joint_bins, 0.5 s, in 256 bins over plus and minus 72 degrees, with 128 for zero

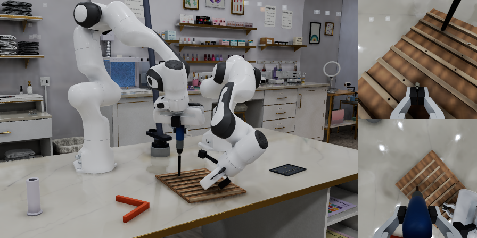R joints 20 -13 9 152 29 49 -123, 382 -132 213, -24 27 -93, 76 65 -1, 35. L joints 27 61 11 73 32 73 48, 537 -117 34, -63 -35 -70, -49 87 1, 2. Camera 1574 -923 509, -82 54 -17, 55 84 1

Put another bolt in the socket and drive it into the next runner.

128 128 128 128 128 128 128 1 128 128 128 128 128 128 128 10
